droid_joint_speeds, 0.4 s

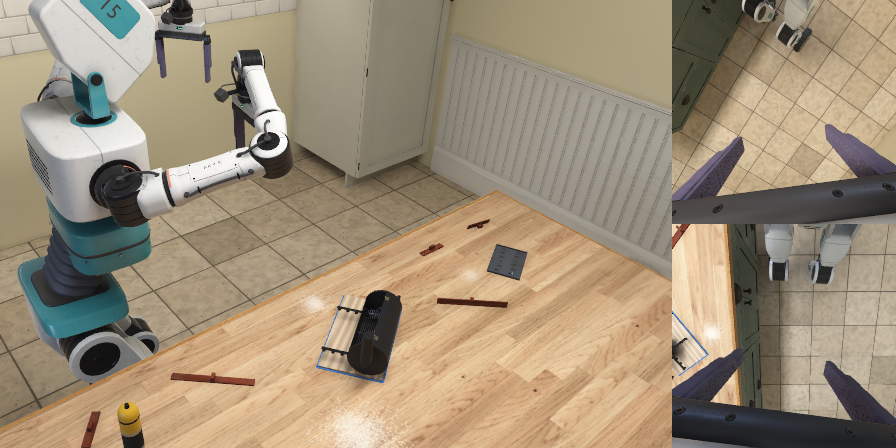R joints 104 22 -75 91 -75 109 -102, 435 -77 316, 0 0 -100, 8 100 0, 128. L joints 141 49 -120 77 -62 107 -110, 460 366 392, 0 0 -100, -72 69 0, 128. Torso joints 328. Base. Camera -298 -1367 1094, 52 65 -55, 80 -59 6

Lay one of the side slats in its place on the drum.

[-0.01, 0.13, 0.02, 0.10, 0.03, 0.02, 0.07, 0.00, -0.10, -0.15, 0.06, -0.12, 0.04, -0.04, -0.05, 0.00, 0.000, 0.000, 0.000, -0.543]
